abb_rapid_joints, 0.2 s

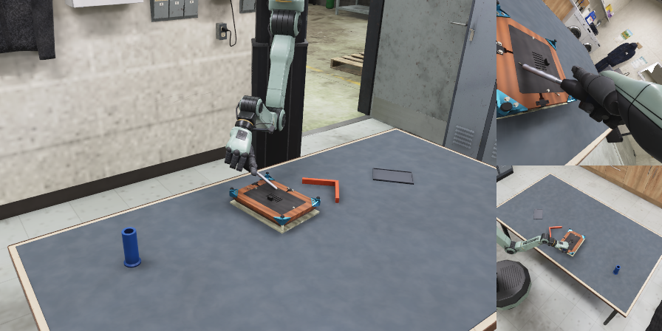R joints 21 17 106 -2 -74 -17, 668 -232 74, 15 -28 -95, 97 -14 20, 0, tips 81 114 94, 28 40 87, 7 37 71, -16 37 60. Torso joints 537. Base. Camera 2132 -265 836, -90 5 -44, 5 100 1
MoveAbsJ [21.3,17.3,106.5,-2.1,-73.5,-17.1], vmax, fine, tool0;
g_MoveTo 0.0;
Set_thumb [80.8,114.5,94.3];
Set_index [27.8,40.0,87.4];
Set_middle [7.2,36.6,71.5];
Set_ring [-15.7,36.8,60.1];
Set_torso [536.6];
Set_base [0.0,0.0,0.0];

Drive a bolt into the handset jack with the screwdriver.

MoveAbsJ [21.2,17.3,106.7,-2.0,-73.7,-16.9], vmax, fine, tool0;
Set_thumb [79.0,114.5,95.8];
Set_index [28.1,40.5,80.4];
Set_middle [6.9,40.6,69.3];
Set_ring [-15.6,39.0,58.3];
Set_base [-0.2,0.0,0.0];
